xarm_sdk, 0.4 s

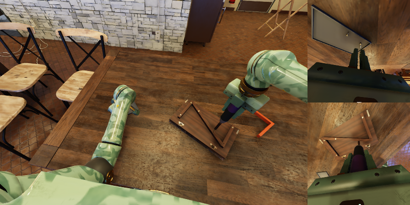R 444 -234 983, 0 0 -100, -71 -70 0, 33. L 483 279 803, 15 44 -88, -89 44 7, 7. Base. Camera 130 12 1394, 60 10 -79, 16 -99 0
right.set_servo_cartesian([444.4, -234.0, 983.4, 180.0, 0.3, -45.2])
right.set_gripper_position(253)
left.set_servo_cartesian([482.7, 278.5, 803.5, 175.5, 27.5, -118.5])
left.set_gripper_position(56)
base.move(0.0, 0.0, 0.0)

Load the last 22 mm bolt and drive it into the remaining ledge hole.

right.set_servo_cartesian([444.1, -234.0, 984.4, 180.0, 0.3, -45.2])
right.set_gripper_position(176)
left.set_servo_cartesian([483.9, 287.0, 795.0, 179.8, 28.0, -104.0])
left.set_gripper_position(66)
base.move(0.0, 0.1, 0.0)
